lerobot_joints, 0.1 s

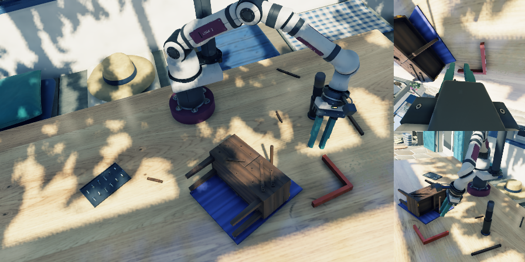R joints -49 51 71 -50 79 -129, 394 296 113, 25 -36 -90, 23 92 -30, 22. Camera 971 -83 947, -67 5 -74, 24 96 -14
{"j1.pos": -49.1, "j2.pos": 51.3, "j3.pos": 70.8, "j4.pos": -50.0, "j5.pos": 78.9, "j6.pos": -129.2, "grip.pos": 28}

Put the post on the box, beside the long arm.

{"j1.pos": -55.5, "j2.pos": 58.1, "j3.pos": 61.1, "j4.pos": -53.6, "j5.pos": 88.2, "j6.pos": -131.0, "grip.pos": 28}
